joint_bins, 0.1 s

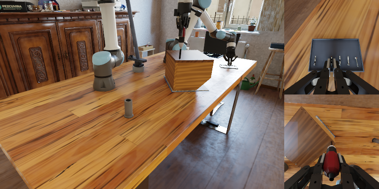R joints 17 -3 90 87 90 14, 465 -152 366, 0 0 -100, 5 -100 0, 30. L joints -54 25 112 120 61 -122, 548 663 30, 24 -48 -84, -90 -44 -1, 6. Camera 989 -1130 489, -58 69 -43, 76 64 1

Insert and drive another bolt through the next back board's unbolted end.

128 128 128 128 128 128 60 128 128 128 128 128 128 1
